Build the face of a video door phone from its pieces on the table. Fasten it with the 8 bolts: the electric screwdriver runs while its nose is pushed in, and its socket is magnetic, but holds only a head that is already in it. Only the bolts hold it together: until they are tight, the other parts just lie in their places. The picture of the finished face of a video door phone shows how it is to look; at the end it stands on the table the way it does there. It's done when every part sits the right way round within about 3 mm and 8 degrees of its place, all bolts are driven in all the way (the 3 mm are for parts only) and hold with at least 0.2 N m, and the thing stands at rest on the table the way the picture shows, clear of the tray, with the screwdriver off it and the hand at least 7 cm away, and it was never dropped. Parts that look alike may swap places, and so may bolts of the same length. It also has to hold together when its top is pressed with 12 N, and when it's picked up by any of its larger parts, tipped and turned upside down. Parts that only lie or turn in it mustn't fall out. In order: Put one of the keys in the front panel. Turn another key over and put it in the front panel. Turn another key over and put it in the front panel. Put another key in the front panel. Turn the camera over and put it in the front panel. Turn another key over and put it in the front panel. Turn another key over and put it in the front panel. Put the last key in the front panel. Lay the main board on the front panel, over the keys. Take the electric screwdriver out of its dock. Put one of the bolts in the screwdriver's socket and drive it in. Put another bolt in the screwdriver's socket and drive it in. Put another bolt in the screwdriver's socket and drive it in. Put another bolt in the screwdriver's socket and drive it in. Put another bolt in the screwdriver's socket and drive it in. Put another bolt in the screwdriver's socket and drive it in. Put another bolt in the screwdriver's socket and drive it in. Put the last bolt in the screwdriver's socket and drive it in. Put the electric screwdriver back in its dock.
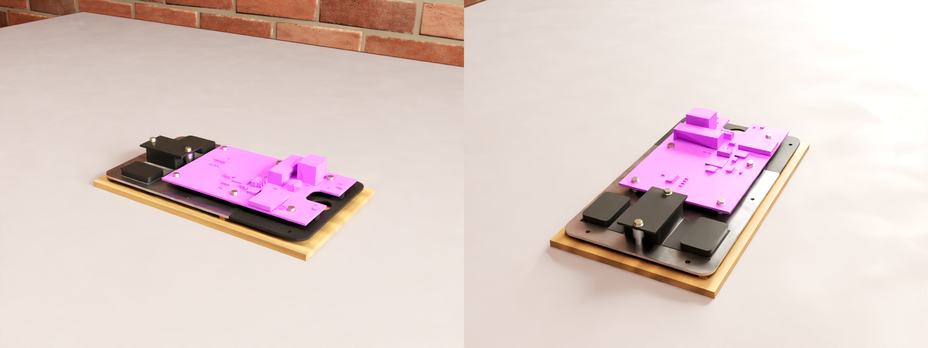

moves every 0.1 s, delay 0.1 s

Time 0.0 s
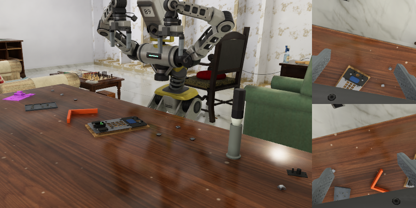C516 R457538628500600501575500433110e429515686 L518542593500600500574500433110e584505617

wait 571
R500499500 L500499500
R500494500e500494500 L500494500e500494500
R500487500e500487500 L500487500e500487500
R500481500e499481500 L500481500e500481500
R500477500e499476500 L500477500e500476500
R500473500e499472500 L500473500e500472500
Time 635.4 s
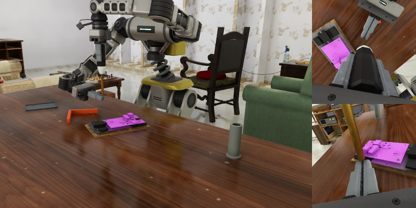C516 R443588567587521456455500410002e409571662 L443546567501600500526500596034e505494532

R500499500 L500500500500519501500
L500499501500510501500
L500500500500493500500
L500499500500486500500
L500498500500491500500
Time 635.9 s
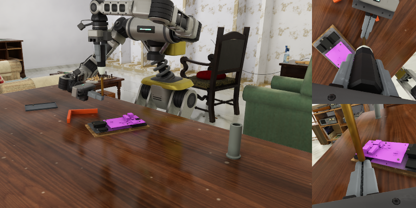C516 R443588567587521456455500410002e409571662 L443547567500600500535500594034e505495532

hold
hold
hold
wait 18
R500501500500500500515
R500501500500500500507
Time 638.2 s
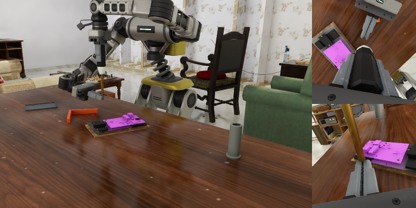C516 R443588567587521456455500410018e409571662 L443547567500600500532500595034e505494532

hold
hold
hold
hold
R498499501
R495499503501500500500 L500497500
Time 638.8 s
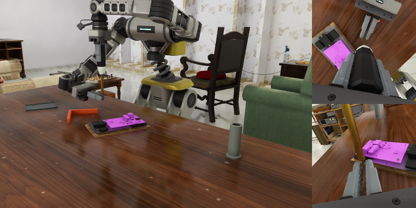C516 R443589567587521456456500410008e409571662 L443547567500600500532500595034e505494532

R487499507503500502500 L500496498
R478499510505499506500 L501494496
R468500514509499510500 L504495491
R458502518513499515500 L507497484
R450504520517499519500 L510501476
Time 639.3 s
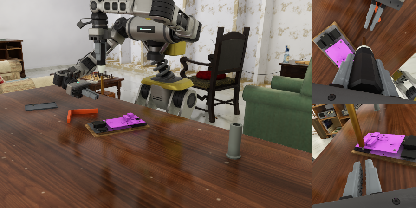C516 R432588572585535460456504410008e401564664 L443545564500600500532500595034e508494531

R445506521520499523500 L513505467e523503489
R443507522521499525500 L515509461
R442507523521500526500 L516511457
R442508523520502526500 L517513456
R442508523519502527500 L517512455
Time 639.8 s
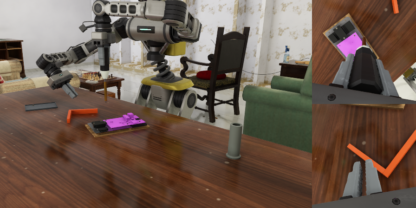C516 R402592584560578482452517414008e391548663 L451549545500600500533500595034e521498524

R442507524518503527500 L516512458
R442504524517503528500 L514513462
R442504524516503529500 L510515470
R442505523515504529500 L507515479
R444506523514504528500 L505514488
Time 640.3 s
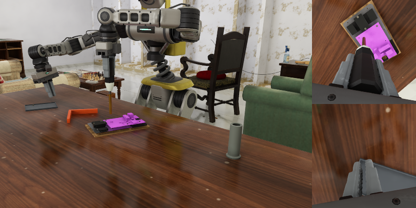C516 R371595597514599508438515423008e387538660 L458557525500600500532500595034e530504521

R447506521513503527500 L503512494
R456506517510502524500 L501510498
R466507513507501519500 L500507500
R478508508504501513500 L500503500
R489507503502500506500
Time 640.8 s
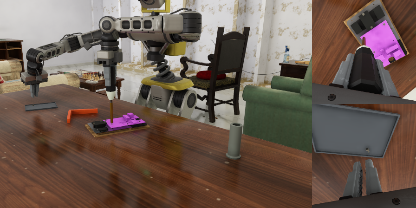C516 R347598607474593527430502428008e387537658 L459563523500600500533500595034e531506521

R496505501501500502500
hold
hold
hold
hold
hold
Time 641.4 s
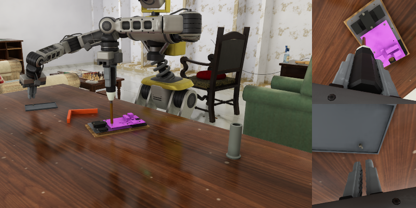C516 R346600607471591529430500429008e387537658 L459563523500600500532500595034e531506521

hold
hold
hold
R500500500
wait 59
R500501500
R500504500 L500500501
R500508499500501500500 L501501501
R500512499500502501500 L501502501
R500515500500502501500 L501502500
R500515501500501500500 L500502501
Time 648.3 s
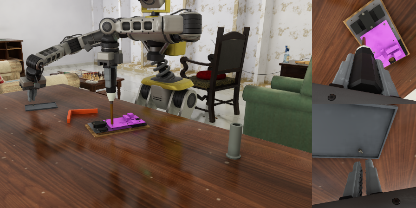C516 R345605607471591529428500430008e388539656 L459565523500600500532500595034e531507521

R500512501
R500508500
R501505500
L500499500
hold
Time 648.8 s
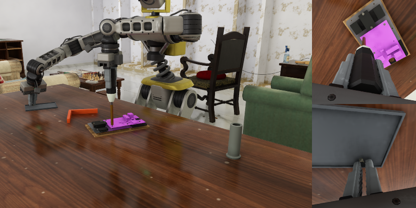C516 R346609607472591529428500430008e388541655 L459565523500600500533500595034e531507521

R500500500
R500500500500500500492
hold
hold
hold
hold
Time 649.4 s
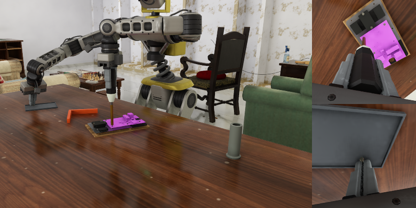C516 R346609607472591529428500430002e388541655 L459565523500600500532500595034e531507521

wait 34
R500499500
R500495500 L500500501
R501490500
R506485498499500498500 L500501500
R513483493498500496500 L500502500
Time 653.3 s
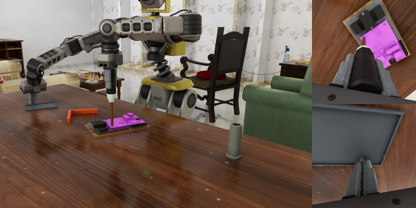C516 R346607607472591529428500430002e388540656 L459565523500600500532500595034e531507521

R521482487496499494500e499499503 L501502500
R530484481494498492500 L501503500
R539488477493497489500 L500504500
R545490473492497487500 L500505500
R548493471491497486500
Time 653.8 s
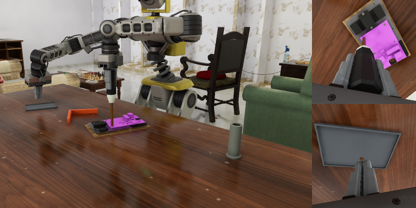C516 R361598598485597519431503428002e388540657 L459566523500600500532500595034e531508521

R549494471491496486500 L500504500
R550495471491496486500 L500504500
R551495471491496486500
R550495472491497486500 L500504500e501498500
R550496472490496486500 L500504500
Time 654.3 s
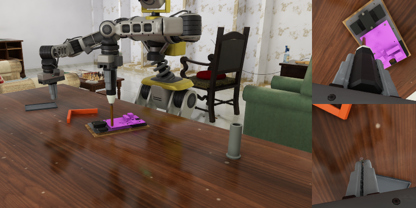C516 R385595584506600504437507423002e389542653 L459567523500600500532500595034e531508521

R549499472490496486500 L500504500
R549501471490496486500 L500505500
R550501471490497486500
R550501472490497486500
R549501472490497487500
